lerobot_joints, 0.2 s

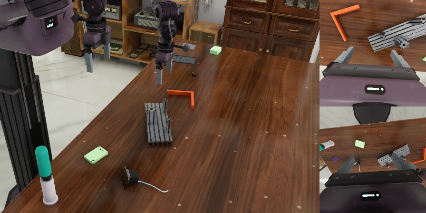R joints 111 18 -90 126 -83 20 -161, 309 -13 342, 0 0 -100, 0 100 0, 110. L joints 104 54 -122 105 -68 3 -42, 456 282 183, 0 0 -100, 0 -100 0, 110. Torso joints 799. Base. Camera 890 -966 873, -28 79 -54, 93 36 4
{"right_j1.pos": 111.3, "right_j2.pos": 18.3, "right_j3.pos": -89.8, "right_j4.pos": 126.0, "right_j5.pos": -83.4, "right_j6.pos": 20.3, "right_j7.pos": -161.1, "right_grip.pos": 100, "left_j1.pos": 104.0, "left_j2.pos": 54.5, "left_j3.pos": -122.3, "left_j4.pos": 104.5, "left_j5.pos": -68.0, "left_j6.pos": 2.6, "left_j7.pos": -41.9, "left_grip.pos": 100, "t1.pos": 799.1, "forward.pos": 0.0, "left.pos": 0.0, "turn_left.pos": 0.0}

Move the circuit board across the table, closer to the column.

{"right_j1.pos": 113.7, "right_j2.pos": 19.4, "right_j3.pos": -91.2, "right_j4.pos": 126.4, "right_j5.pos": -81.9, "right_j6.pos": 21.9, "right_j7.pos": -158.8, "right_grip.pos": 64, "left_j1.pos": 104.8, "left_j2.pos": 54.7, "left_j3.pos": -122.0, "left_j4.pos": 105.0, "left_j5.pos": -68.9, "left_j6.pos": 3.0, "left_j7.pos": -41.7, "left_grip.pos": 100, "t1.pos": 792.4, "forward.pos": 0.0, "left.pos": 0.0, "turn_left.pos": 0.0}
